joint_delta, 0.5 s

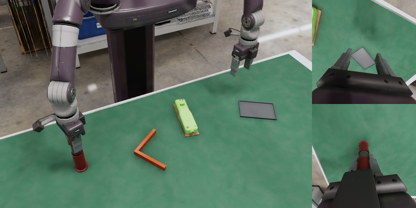R joints 33 57 29 51 -1 41 -137, 486 -462 888, 1 -1 -100, 97 25 1, 32. L joints 10 43 18 105 1 14 0, 422 249 916, 0 0 -100, -17 99 0, 70. Torso joints 806. Base. Camera 1166 -508 1682, -64 32 -69, 44 90 1

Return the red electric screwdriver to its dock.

R500505499497500500501515 L500500499499499501501500 B500500500
